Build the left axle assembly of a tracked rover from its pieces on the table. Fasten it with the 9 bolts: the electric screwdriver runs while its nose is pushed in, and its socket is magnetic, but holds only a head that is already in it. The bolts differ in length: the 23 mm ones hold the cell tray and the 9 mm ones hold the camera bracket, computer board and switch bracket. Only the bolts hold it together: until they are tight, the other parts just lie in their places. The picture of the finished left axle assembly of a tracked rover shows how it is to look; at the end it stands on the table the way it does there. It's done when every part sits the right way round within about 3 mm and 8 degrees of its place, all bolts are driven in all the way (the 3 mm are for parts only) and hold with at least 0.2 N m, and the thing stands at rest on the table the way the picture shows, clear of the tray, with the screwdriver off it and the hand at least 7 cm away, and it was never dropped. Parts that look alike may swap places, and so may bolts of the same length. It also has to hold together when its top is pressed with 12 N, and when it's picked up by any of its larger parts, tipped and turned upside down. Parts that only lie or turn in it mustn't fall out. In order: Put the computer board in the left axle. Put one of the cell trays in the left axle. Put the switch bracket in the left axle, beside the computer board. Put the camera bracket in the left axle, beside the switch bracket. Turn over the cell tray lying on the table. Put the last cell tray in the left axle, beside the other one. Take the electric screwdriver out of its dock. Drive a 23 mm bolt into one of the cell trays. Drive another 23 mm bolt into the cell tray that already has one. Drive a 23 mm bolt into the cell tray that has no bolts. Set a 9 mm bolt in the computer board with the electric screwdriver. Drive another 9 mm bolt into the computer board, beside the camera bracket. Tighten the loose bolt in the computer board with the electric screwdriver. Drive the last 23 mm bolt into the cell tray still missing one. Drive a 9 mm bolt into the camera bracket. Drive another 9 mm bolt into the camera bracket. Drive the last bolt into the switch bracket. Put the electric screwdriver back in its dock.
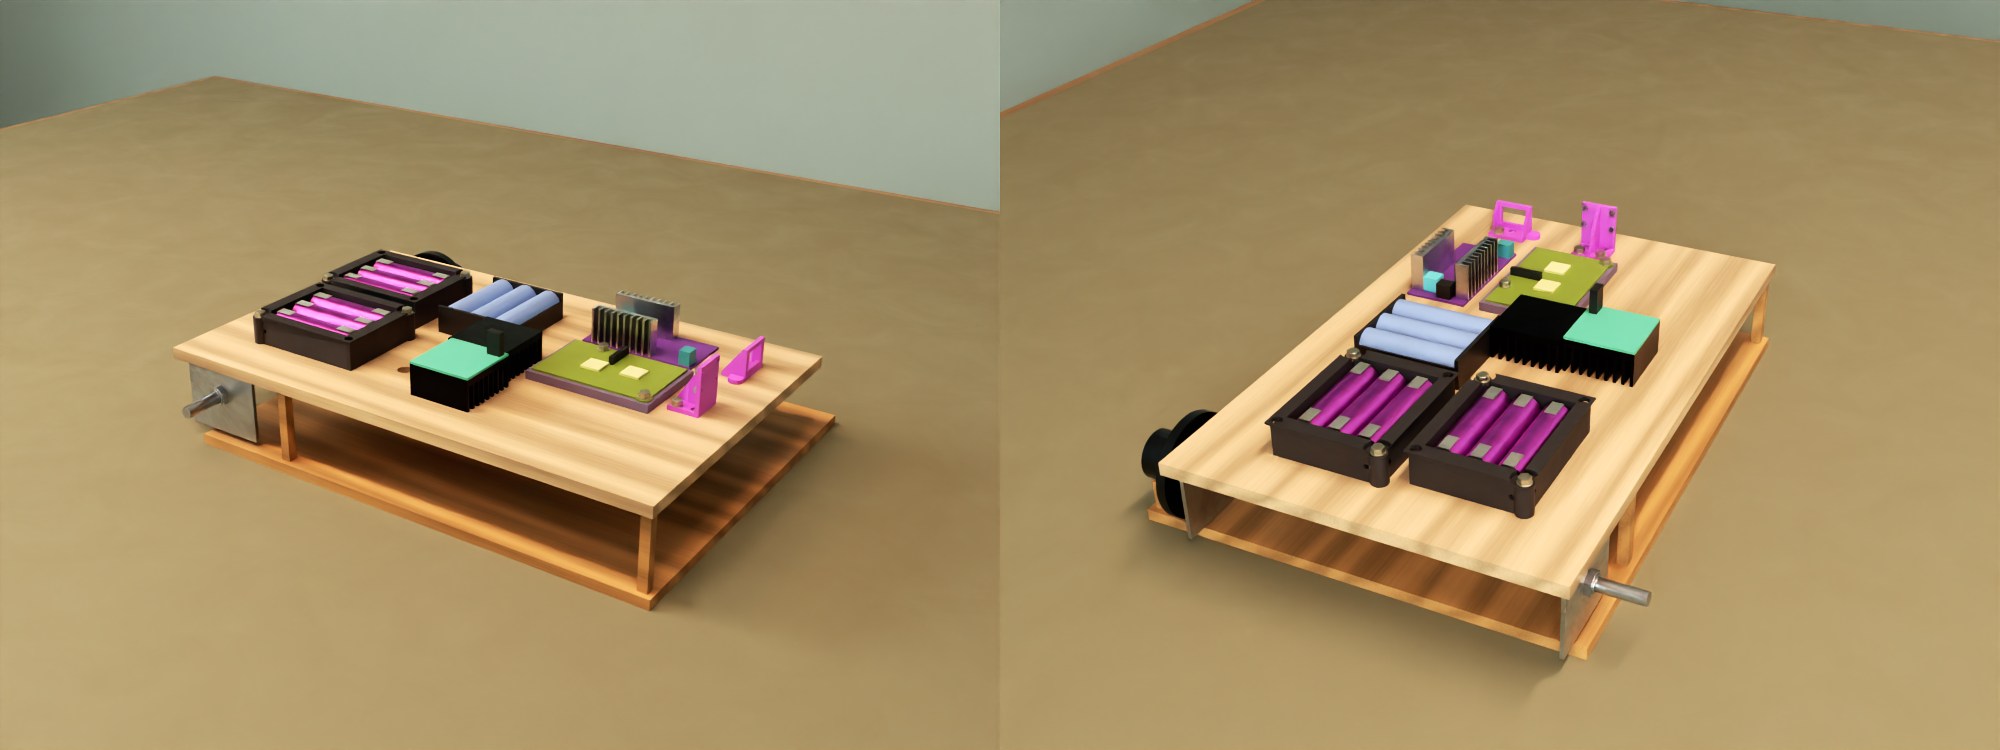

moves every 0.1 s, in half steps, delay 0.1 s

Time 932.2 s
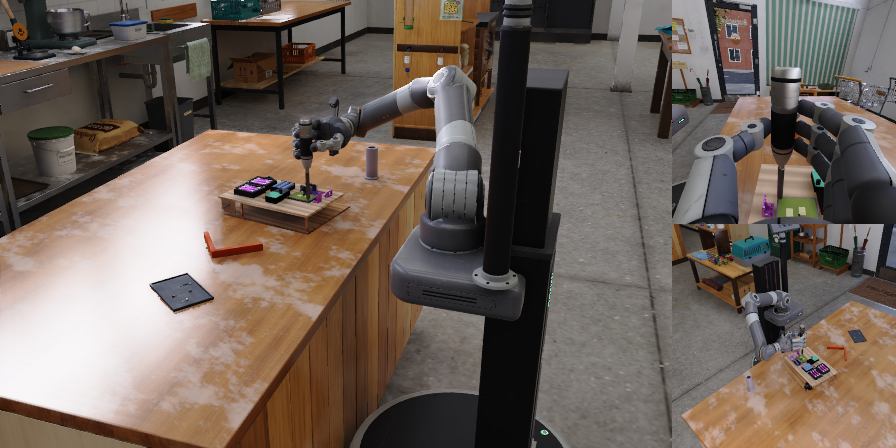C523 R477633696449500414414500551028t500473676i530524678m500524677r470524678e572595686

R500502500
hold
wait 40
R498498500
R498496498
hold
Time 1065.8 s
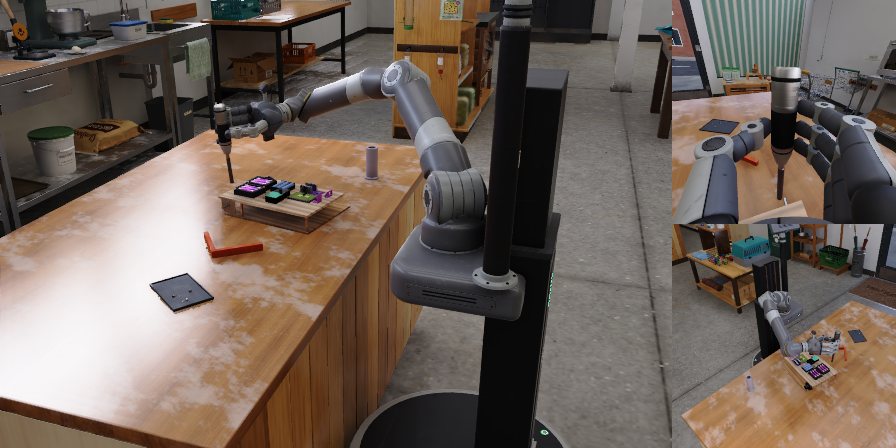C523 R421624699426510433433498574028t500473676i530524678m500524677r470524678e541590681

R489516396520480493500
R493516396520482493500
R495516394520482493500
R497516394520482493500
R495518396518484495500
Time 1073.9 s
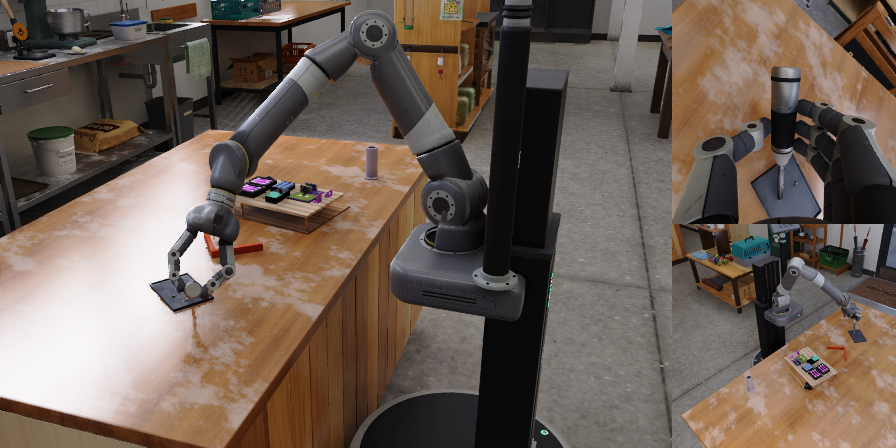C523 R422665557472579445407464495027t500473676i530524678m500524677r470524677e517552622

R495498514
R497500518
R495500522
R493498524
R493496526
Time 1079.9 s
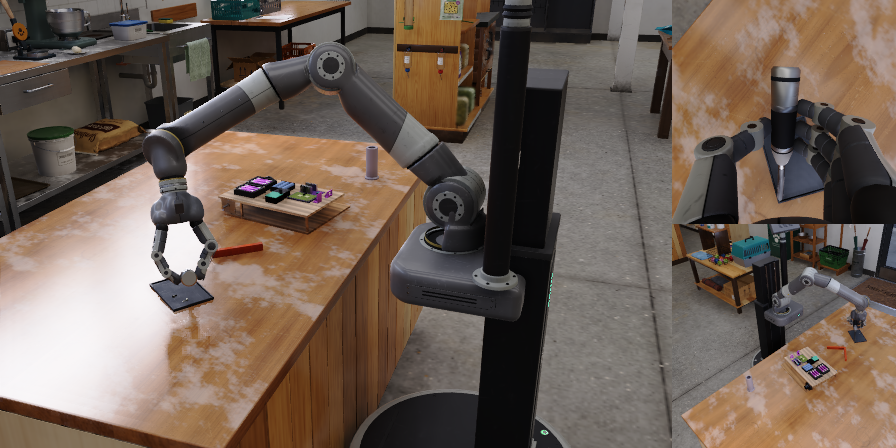C523 R415668576517590459404506472028t500473676i530523678m500524677r470524677e494568618

R498500500505492482500
R498500500505490482500
R498500500505490482500
R496502500505492482500
R496502500505492482500
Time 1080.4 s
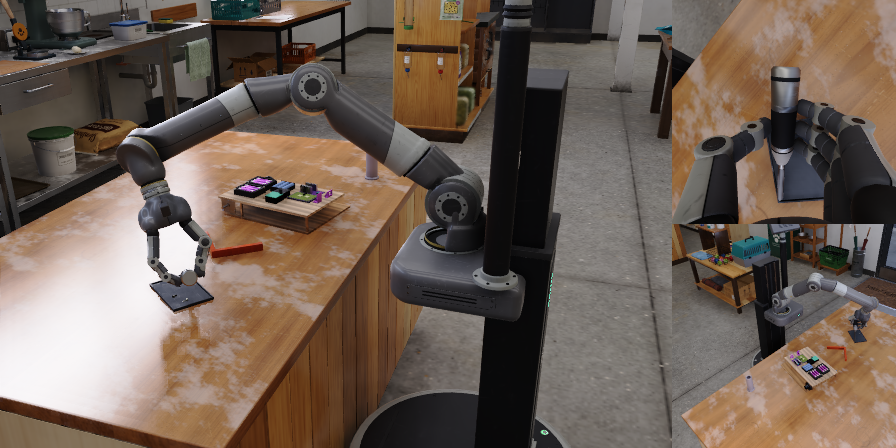C523 R414668576536587466409523464028t500473676i530523678m500524677r470524677e484579614

R498502500505492480500
R498500498505492482500
R498500498503494488500
hold
R504498500498502504500i500484494
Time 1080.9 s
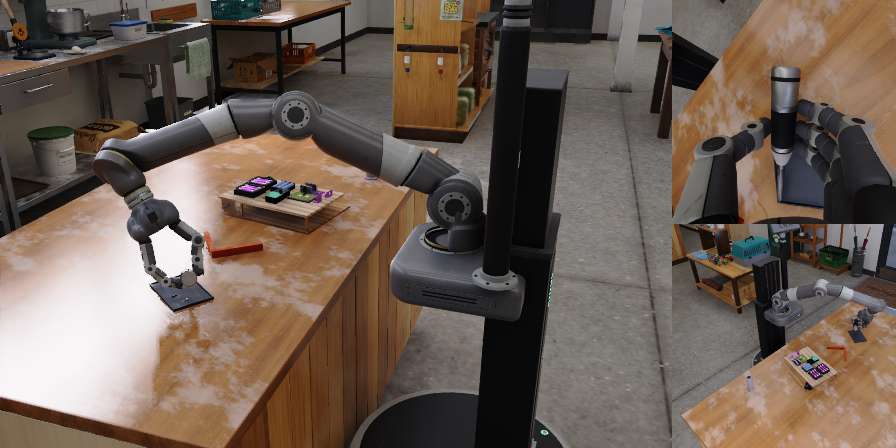C523 R414668575551582473417538460028t500473676i530523678m500524677r470524677e475592607

R506498498497506514500
R506494498493510522500
R506494500491512524500r500486496
R506494500491514524500
R504494500491514526500
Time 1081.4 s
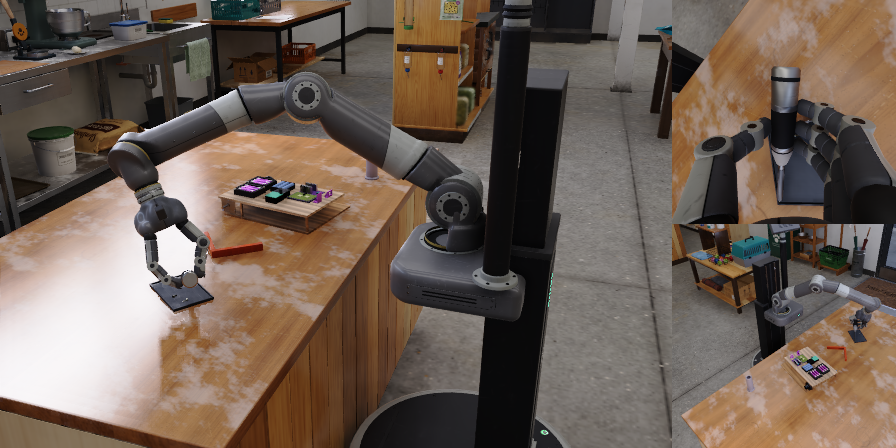C523 R415668575538587467410525464028t500473676i530523678m500524677r470524677e483580613

R504494502491514526500
R506496504493512524500
R504496504493512522500
R500496506493510520500
R500498508493510518500
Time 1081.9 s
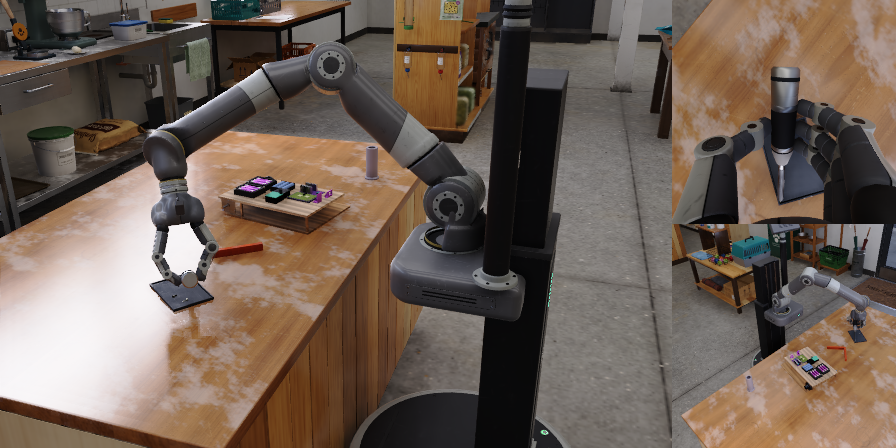C523 R415668575513590459404502474028t500473676i530523678m500524677r470524678e496566619

R502498504495510518500
R504498504495508518500
R504498504495508518500
R504498504495510518500
R504498504493510518500
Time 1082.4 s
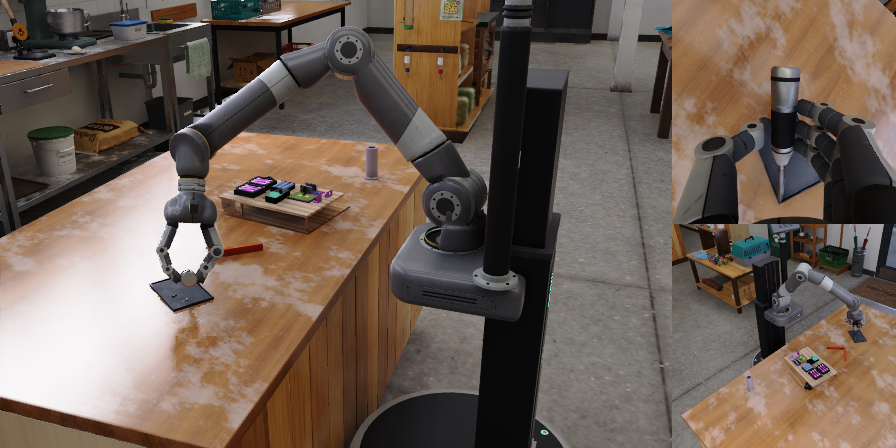C523 R415668576494589454403484482028t500473676i530523678m500524677r470524678e506559622

R504498504493508518500r500485495
R504498504495510518500
R504500504495510518500
R504500504495508516500
R502500504496506510500
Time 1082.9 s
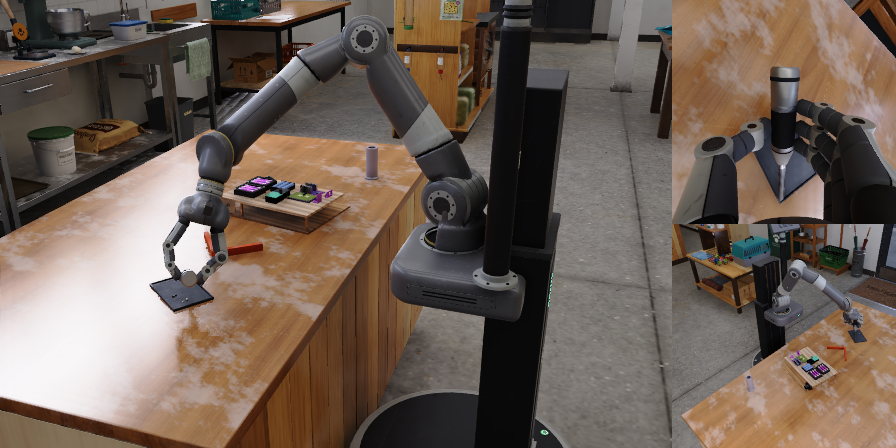C523 R416668576475584451406467491028t500473676i530523678m500524677r470524678e514555625

hold
R502498500m500488497
R504496494
R503492488
R503486486
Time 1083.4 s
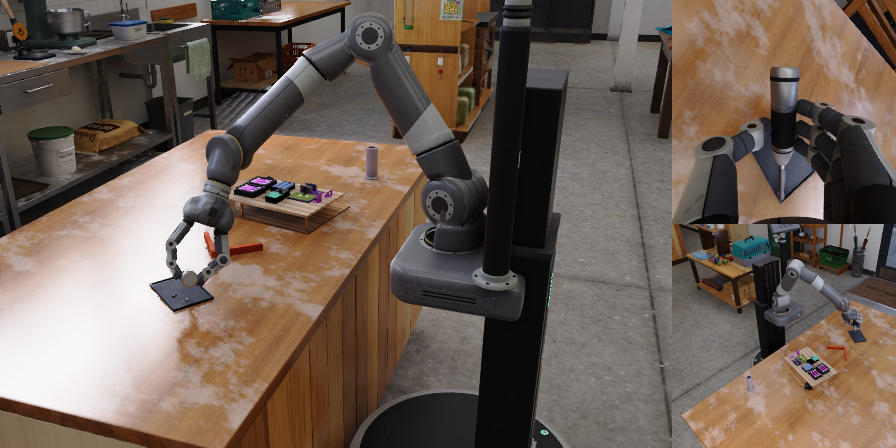C523 R416668576470582451408462494028t500473676i530523678m500524677r470524678e516554626

R510482496496500498500m500488496
R520480509492500498500
R523482515490500498500
R521484513492500498500
R514490507494500498500
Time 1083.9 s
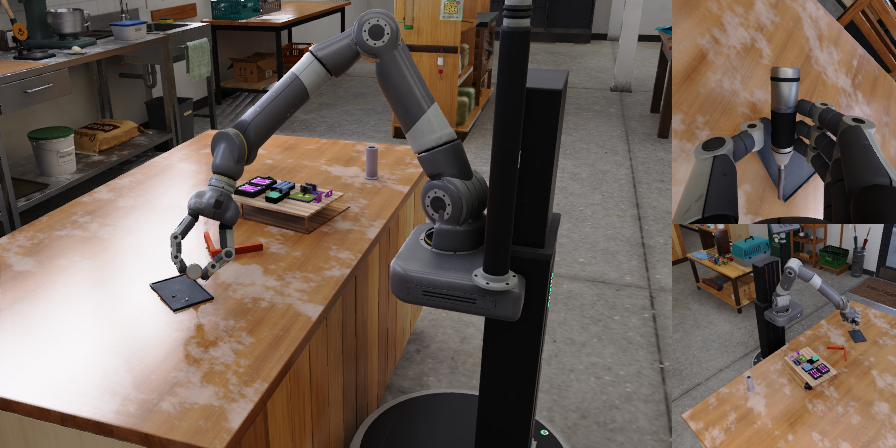C523 R420664576471580447407463496028t500473676i530523678m500524677r470524678e520552628

hold
hold
Ri500485495
hold
hold
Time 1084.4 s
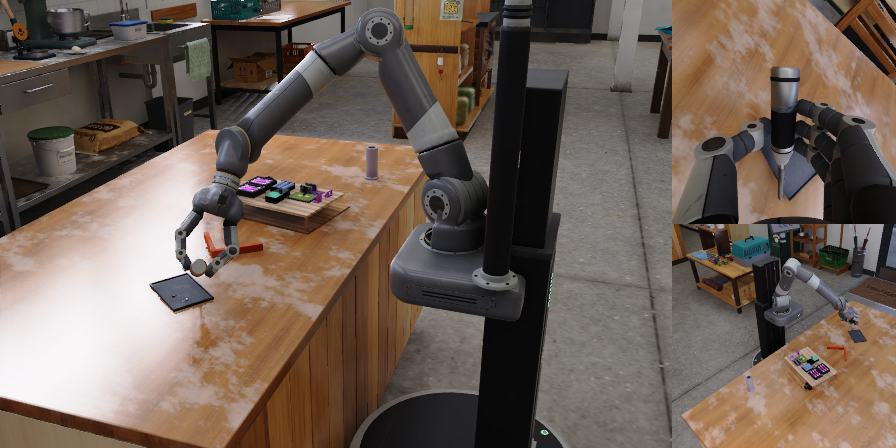C523 R422663577471578445407464497028t500473676i530523678m500524677r470524678e522552629

hold
hold
hold
hold
hold
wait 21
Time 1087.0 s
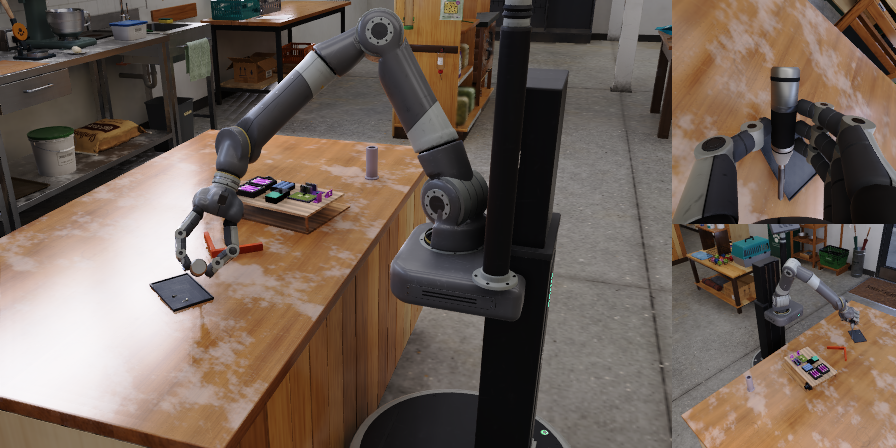C523 R422663577471578445407464497028t500473676i530523678m500524677r470524678e522552629

hold
hold
hold
hold
hold
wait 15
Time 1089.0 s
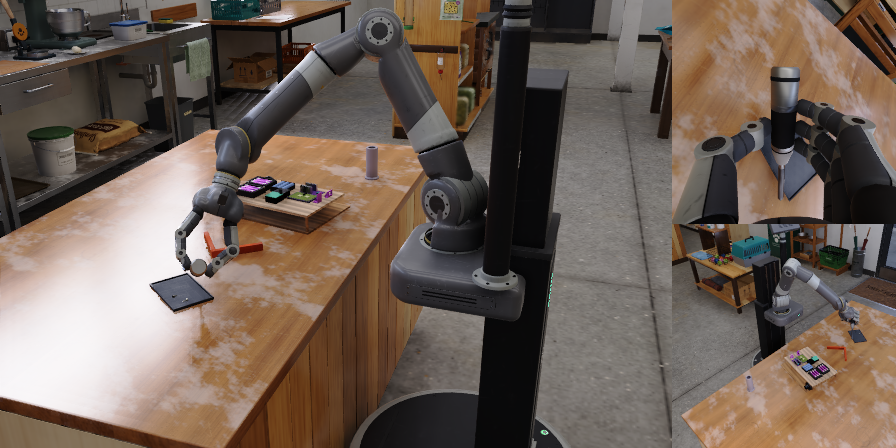C523 R422663577471578445407464497028t500473676i530523678m500524677r470524678e522552629

hold
hold
hold
hold
hold
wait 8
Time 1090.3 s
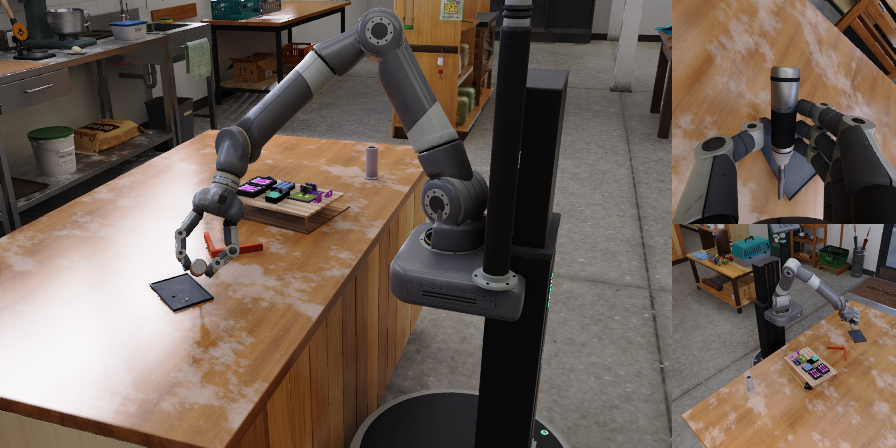C523 R422663577471578445407464497028t500473676i530523678m500524677r470524678e522552629

hold
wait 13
R502496502i500486495
R502490502
R502480502
R502468506498500498500
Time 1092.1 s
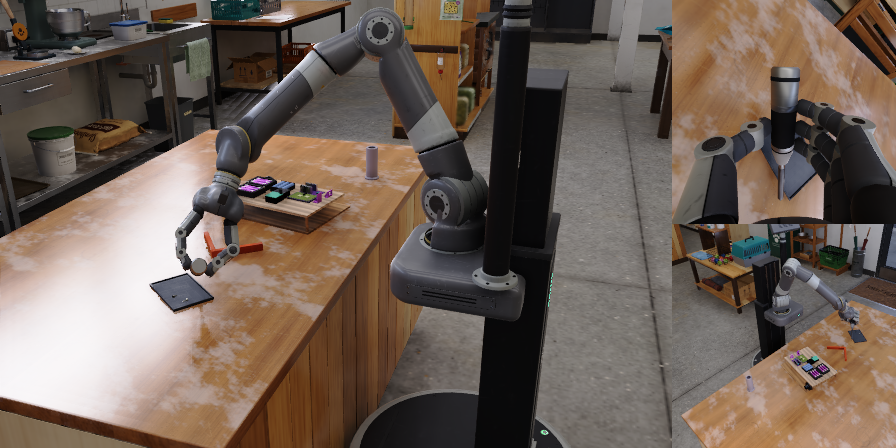C523 R422662577471578445407464497028t500473676i530523678m500524677r470524678e522552629

R509460526494502496500
R520456549488506495500
R529456571480510493500e541494530
R536460584476510491500
R536462592474512491500
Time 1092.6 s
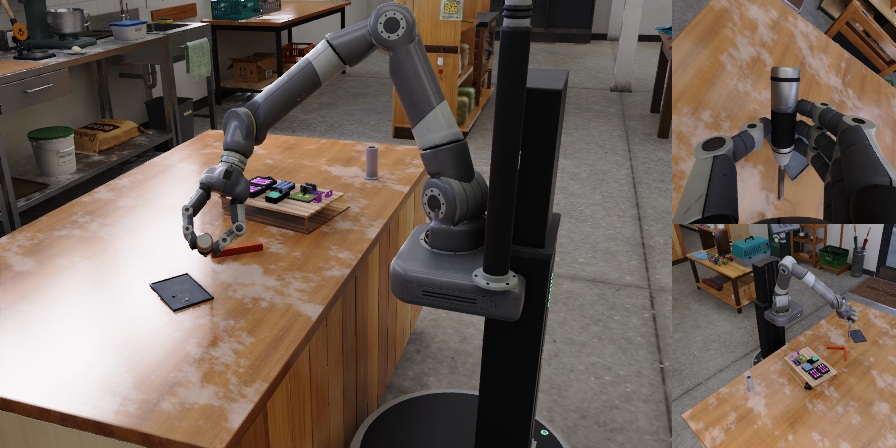C523 R426652586472574439406467504028t500473676i530523678m500524677r470524678e530549630

R535462594474512491500
R535464596474512493500
R535466598474514493500
R537468598474514493500
R539470596474514495500
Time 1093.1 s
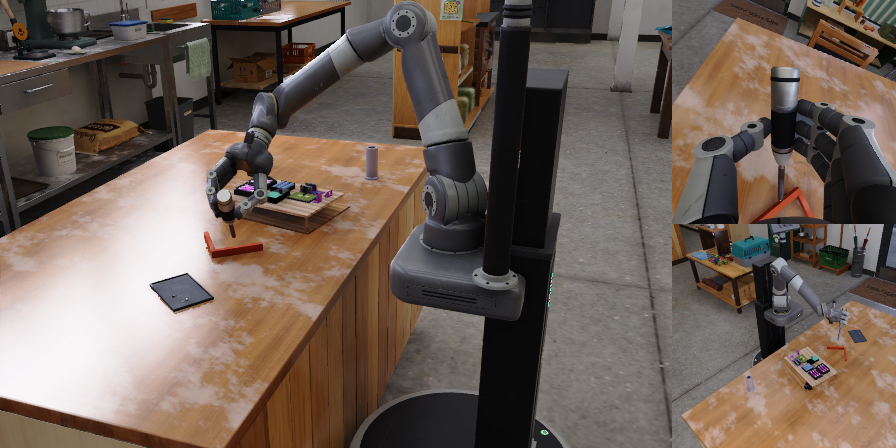C523 R435641612468560427405477523028t500473676i530523678m500524677r470524678e540550640

R541474596472514497500
R543476596472514499500
R543478596474514499500
R545478596474514499500
R547480596474514501500e543532552
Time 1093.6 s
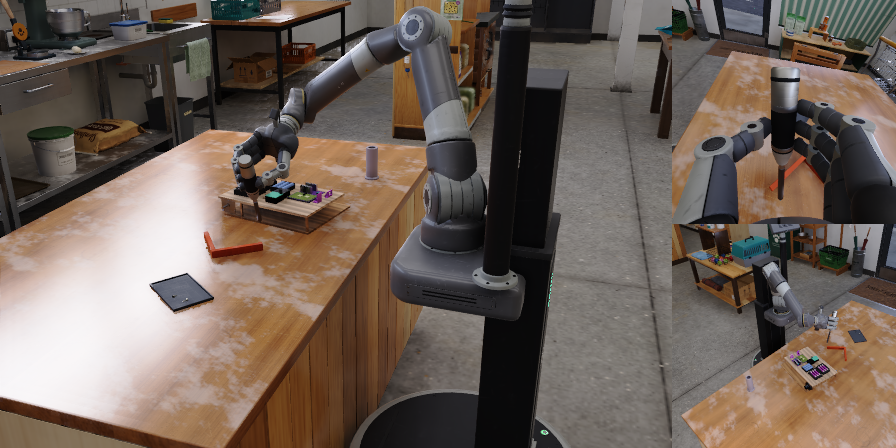C523 R446634638458542420409486540028t500473676i530523678m500524677r470524678e549554651

R551482594476514503500
R551484594476514503500
R548486592476516503500
R550488592476516503500
R552488592476516505500
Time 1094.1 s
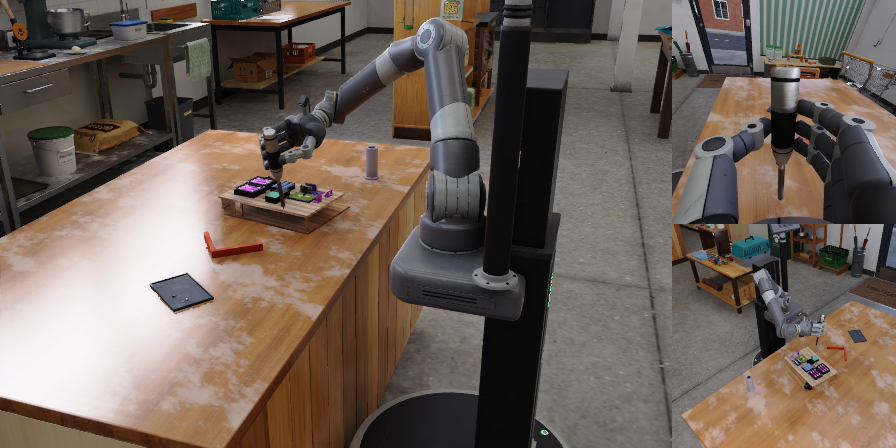C523 R459629664446523419417495555027t500473676i530523678m500524677r470524678e561563663

R552492590476516507500
R554496589476516507500
R556494587478516507500
R556494581480516509500
R551500572482516509500
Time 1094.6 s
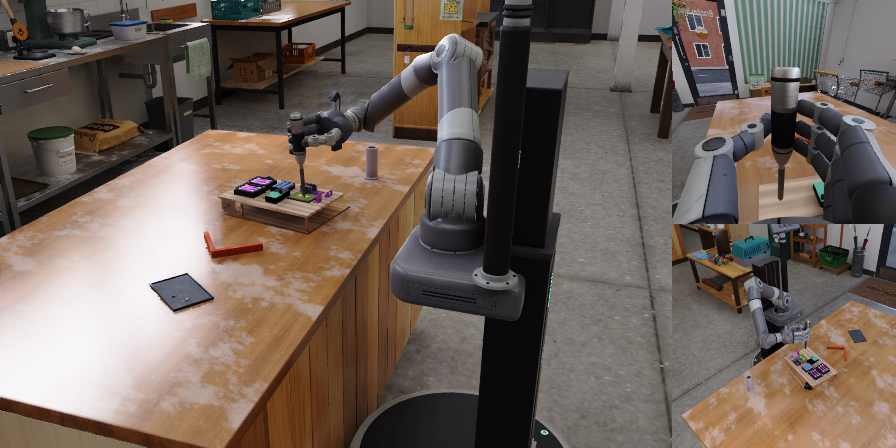C523 R474626690433502426426504567027t500473676i530523678m500524677r470524678e573574673

R543508560484514507500
R526514537488508505500
R511516516
R500512504
R500506500
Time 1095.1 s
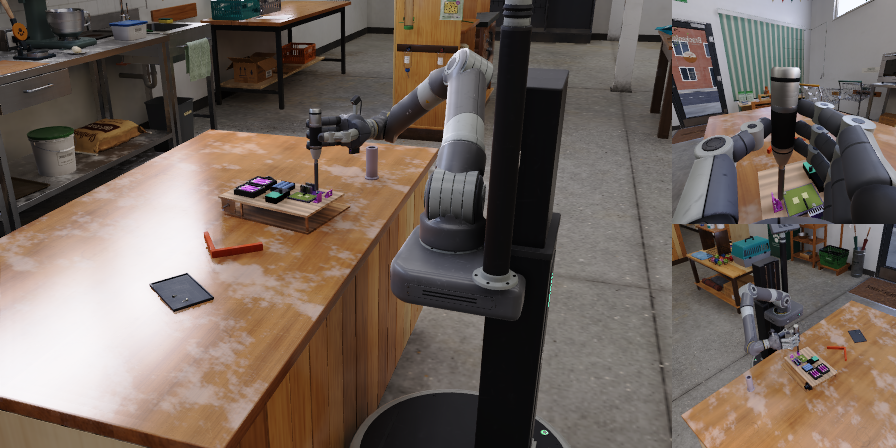C523 R484629704426490433433509574027t500473676i530523678m500524677r470524678e580583678

hold
R500498498500502500500
hold
hold
Rm500487496
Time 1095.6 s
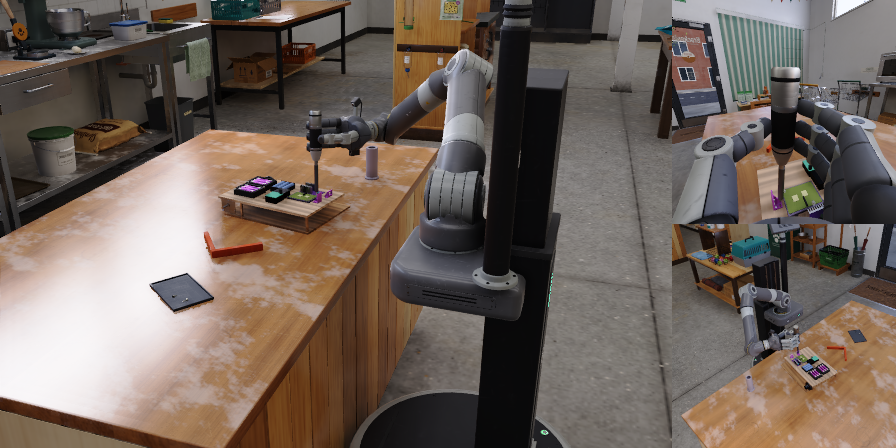C523 R484630704425490434433509574027t500473676i530523678m500524677r470524678e580583678

hold
hold
hold
hold
hold
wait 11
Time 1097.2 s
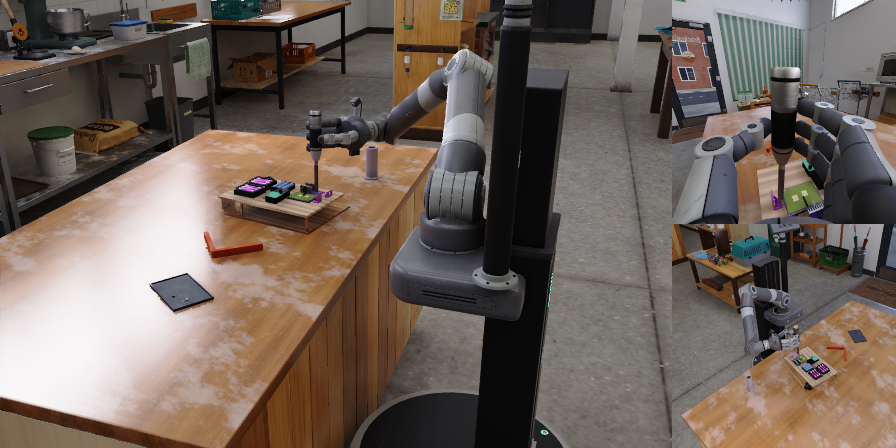C523 R484630704425490434433509574027t500473676i530523678m500524677r470524678e580583678

Ri500486496
hold
hold
hold
hold
hold
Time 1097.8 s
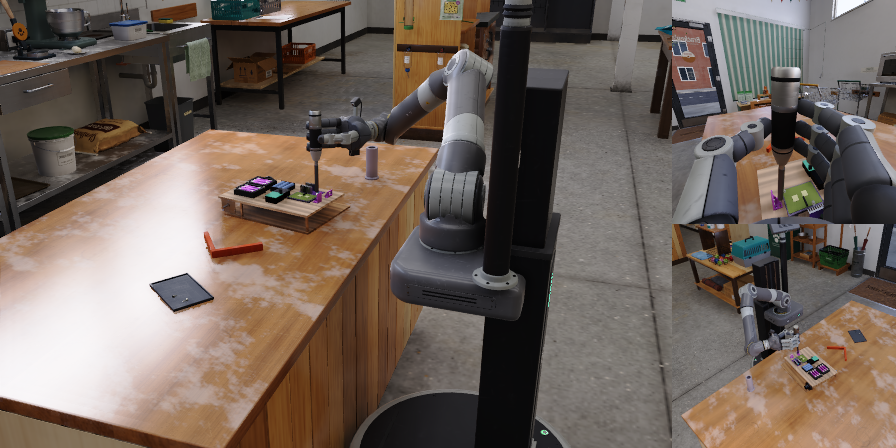C523 R484630704425490434433509574027t500473676i530524678m500524677r470524678e580583678

hold
hold
hold
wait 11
R500500500
R500506500
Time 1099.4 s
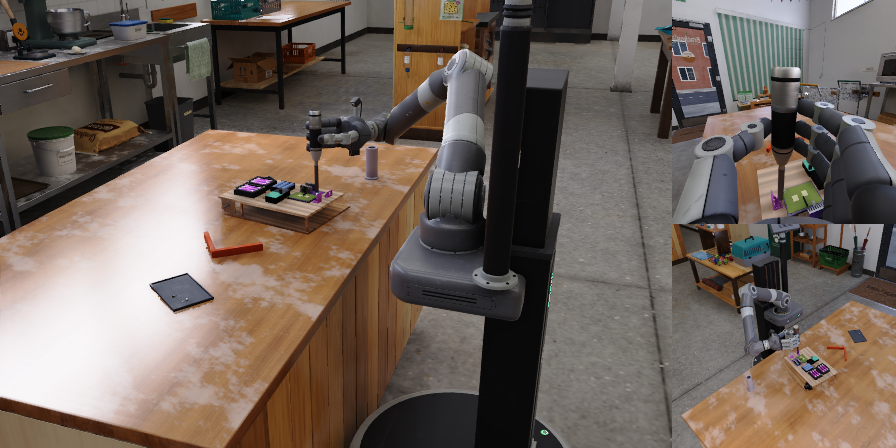C523 R484630704425490434433509574027t500473676i530524678m500524677r470524678e580583678

R500512498
R502514498
R502516500i500485495
R502512500
R500508500
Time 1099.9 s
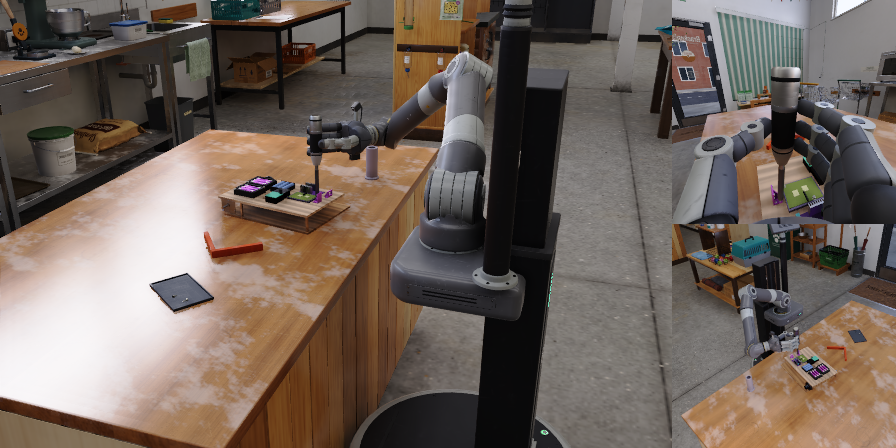C523 R484634704425490434433509574027t500473676i530524678m500524677r470524678e580585679

hold
hold
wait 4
R500500500
R500496500
R500494498
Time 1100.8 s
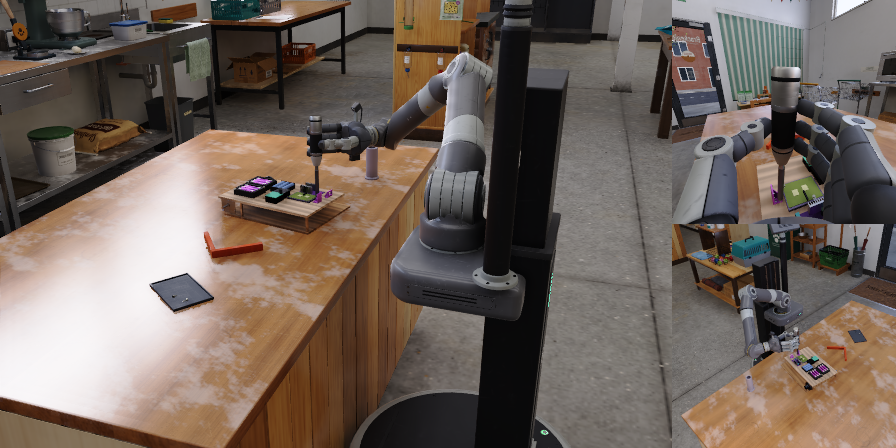C523 R484634704425490434433509574027t500473676i530524678m500524677r470524678e580586680

R500492498
R500492500
hold
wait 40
R500500498
R500502498
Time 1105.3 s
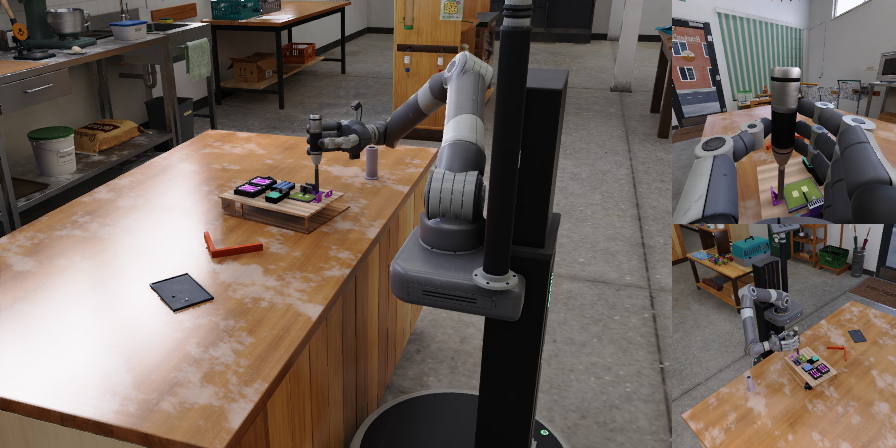C523 R484633704425490434433509574027t500473676i530524678m500524677r470524678e580585679

R500506498
R498506498
R498504498
hold
hold
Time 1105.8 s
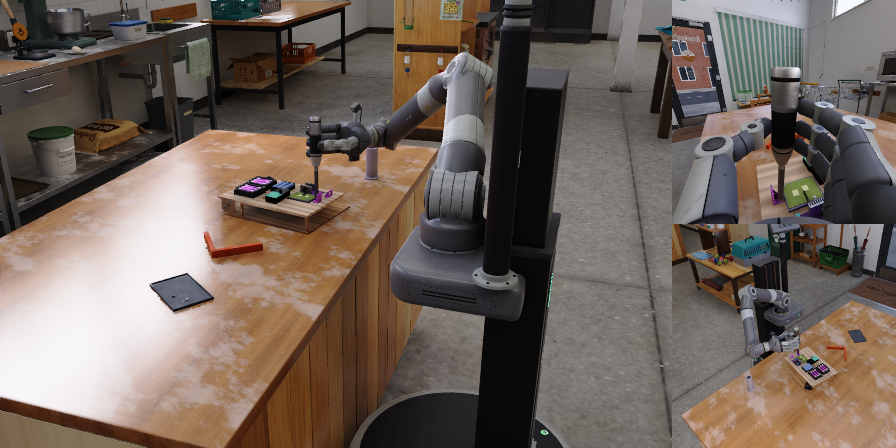C523 R484634703426490434433509574027t500473676i530524678m500524677r470524678e580585680

hold
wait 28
R502498498502500500500
R502498494506498500500
R499496488508498500500
R497496486508500502500
